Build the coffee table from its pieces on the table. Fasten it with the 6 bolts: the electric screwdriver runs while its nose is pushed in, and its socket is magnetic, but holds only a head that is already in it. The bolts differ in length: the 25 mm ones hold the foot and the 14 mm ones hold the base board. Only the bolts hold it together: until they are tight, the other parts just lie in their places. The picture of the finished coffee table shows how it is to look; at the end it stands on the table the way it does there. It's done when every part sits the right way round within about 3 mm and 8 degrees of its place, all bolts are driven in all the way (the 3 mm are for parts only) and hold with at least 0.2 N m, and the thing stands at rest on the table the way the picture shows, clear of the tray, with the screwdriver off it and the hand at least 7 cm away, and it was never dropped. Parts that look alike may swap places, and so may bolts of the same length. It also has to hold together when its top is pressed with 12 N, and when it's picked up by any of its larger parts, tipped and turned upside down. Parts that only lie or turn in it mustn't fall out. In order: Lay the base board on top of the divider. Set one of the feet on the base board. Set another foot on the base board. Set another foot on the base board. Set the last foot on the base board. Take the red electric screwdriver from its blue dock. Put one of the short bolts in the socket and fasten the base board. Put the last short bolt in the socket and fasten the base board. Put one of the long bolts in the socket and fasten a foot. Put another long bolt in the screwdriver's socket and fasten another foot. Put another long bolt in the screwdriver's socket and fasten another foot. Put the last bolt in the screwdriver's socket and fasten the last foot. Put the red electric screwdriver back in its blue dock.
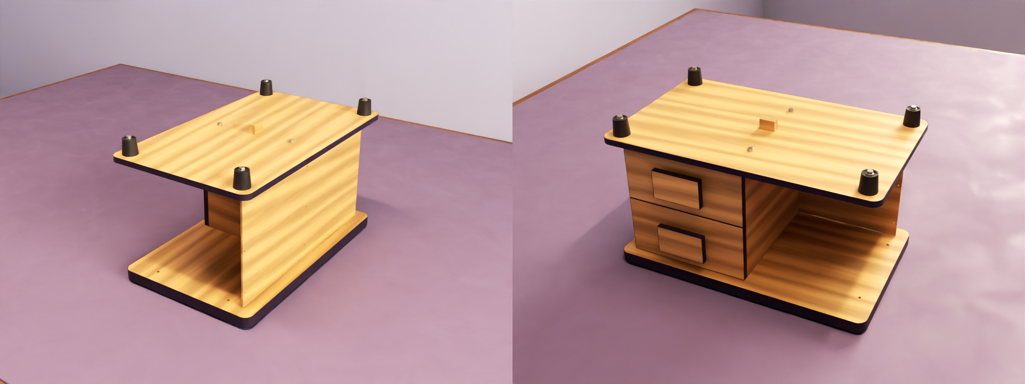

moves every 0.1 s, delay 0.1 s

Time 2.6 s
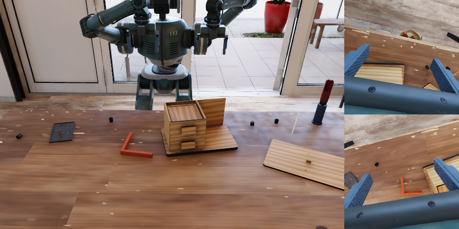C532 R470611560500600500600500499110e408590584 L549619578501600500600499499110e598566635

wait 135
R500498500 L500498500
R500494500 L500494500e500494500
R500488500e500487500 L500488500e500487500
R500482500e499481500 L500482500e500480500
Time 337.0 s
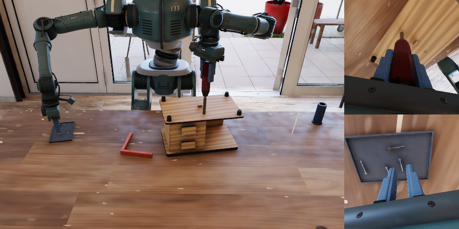C532 R377683510500600500537500407018e361588571 L535611489501600499443501582031e591575534

hold
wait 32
R500500500500500500491
R500502499500501500500 L501502499
R499505499500502500500 L501496499e500494501
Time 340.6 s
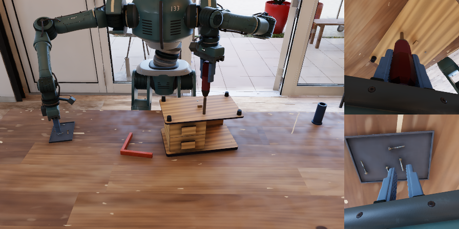C532 R377683510500600500536500407018e361588571 L535611489501600499443501582031e591575534

R499507500500502500500 L500492500
R499507501500502500500 L500489500e499487501
R500506501 L499484500
R500505501 L499486500e499486501
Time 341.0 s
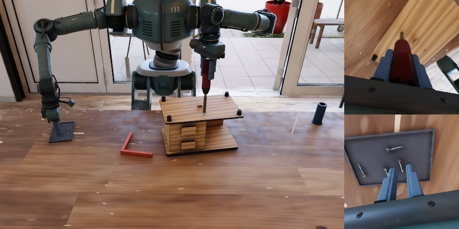C532 R376685509500600500534500406013e361590571 L535608488501600500443500582031e591572534

R500503500 L499493500
R500501499
L500499501
hold
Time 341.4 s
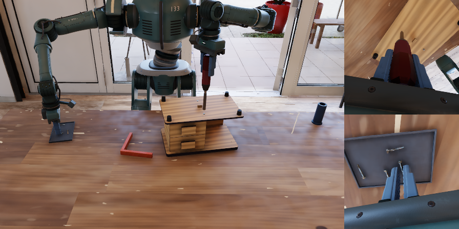C532 R376687510500600500534500406008e361590570 L535605488501600500443500582031e591569534

hold
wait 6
R500501500
R500503500
R500505500
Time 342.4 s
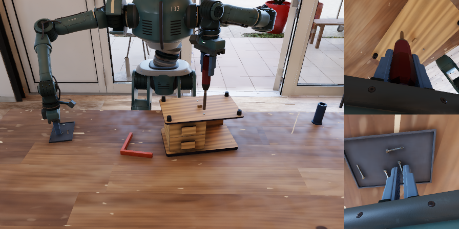C532 R376687509500600500534500406008e361590570 L535605488501600500443500582031e591569534

R500505501
R500505501
R500505500
R501505500
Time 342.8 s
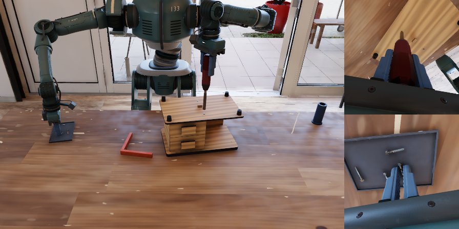C532 R376689510500600500534500406008e362591569 L535605488501600500443500582031e591569534

R500500500
hold
hold
hold
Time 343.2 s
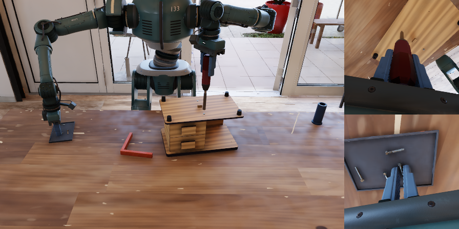C532 R376689510500600500534500406008e362591569 L535605488501600500443500582031e591569534

hold
hold
R500500500500500500492
hold
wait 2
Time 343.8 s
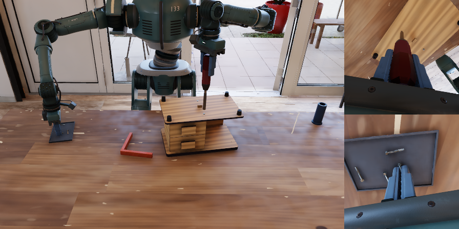C532 R376689510500600500534500406002e362591569 L535605488501600500443500582031e591569534

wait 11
L500498500
R500496500 L500495500
R500490499 L499490501e500491502
R500479499 L492482507498503503500e502484505
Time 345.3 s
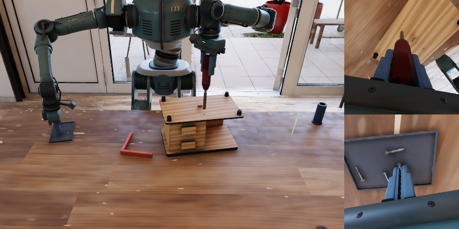C532 R376687509500600500534500406002e362591570 L535604488501600500443500582031e591568534

R502470499 L484475514496507506500
R506462500501501499500 L477473520495509508500
R512460500502502496500 L473475522495511509500
R525465501503503492500 L471480521495512511500
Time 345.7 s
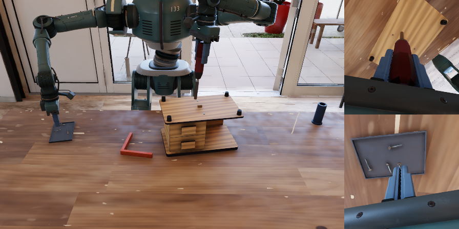C532 R378674509501600500533500406002e360587573 L527595495492600495451500587031e592563536

R539471501503505489500 L471483520495512512500
R547476502504505487500 L470488519496512512500
R548478502504505486500 L469492519496513512500
R548478503503504486500 L468497518497513513500
